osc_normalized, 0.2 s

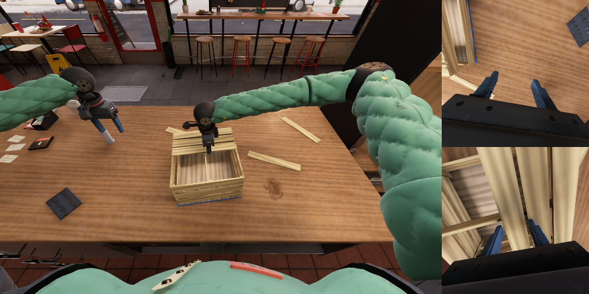R 638 61 960, 12 1 -99, 98 14 12, 53. L 643 467 1061, -1 0 -100, 0 100 0, 70. Base. Head 0 48. Camera 142 5 1516, 66 0 -75, 0 -100 0

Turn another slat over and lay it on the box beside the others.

[0.000, -0.003, 0.065, 0.000, 0.000, 0.000, 0.05, 0.000, 0.000, 0.000, 0.000, 0.000, 0.000, -0.26, 0.000, 0.000, 0.000, 0.000, 0.000]
